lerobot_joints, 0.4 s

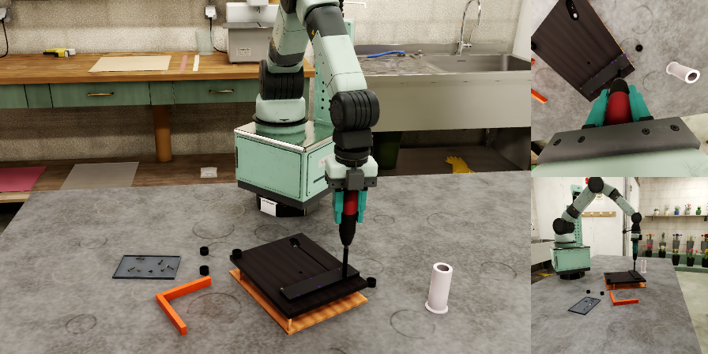R joints -47 40 9 96 -7 45 15, 310 385 214, -1 1 -100, -69 73 1, 34. Camera 1141 840 712, -71 -58 -40, -63 78 0
{"j1.pos": -46.8, "j2.pos": 39.5, "j3.pos": 8.7, "j4.pos": 95.5, "j5.pos": -6.8, "j6.pos": 45.0, "j7.pos": 14.8, "grip.pos": 36}

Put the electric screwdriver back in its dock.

{"j1.pos": -46.5, "j2.pos": 38.3, "j3.pos": 9.1, "j4.pos": 95.1, "j5.pos": -6.6, "j6.pos": 46.8, "j7.pos": 14.2, "grip.pos": 25}
